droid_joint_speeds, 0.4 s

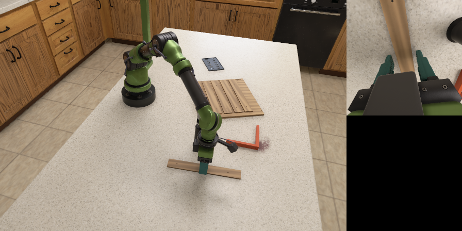R joints 39 51 -2 72 -16 67 115, 408 -342 28, 0 0 -100, -10 99 0, 51. Camera 465 -930 772, -22 72 -66, 95 30 1

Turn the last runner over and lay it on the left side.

[0.00, 0.05, 0.00, 0.00, 0.03, -0.07, 0.02, 0.45]
